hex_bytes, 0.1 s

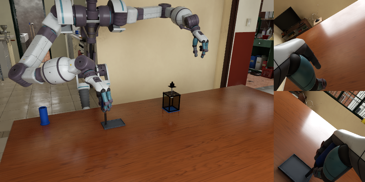R -163 418 947, 11 99 -13, 58 -16 -80, 17, tips 21 37 153, 33 75 154, 9 74 155. L 434 228 1422, 0 100 0, -55 0 84, 19, tips 21 -31 153, 23 -85 155, 8 -54 93. Base. Camera 522, 0 33 94, 100 0 0

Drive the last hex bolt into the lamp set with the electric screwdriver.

8008008007F1833715FC2800800800800800800800800800800800800800800800D8D800800800800800800800800800800800800
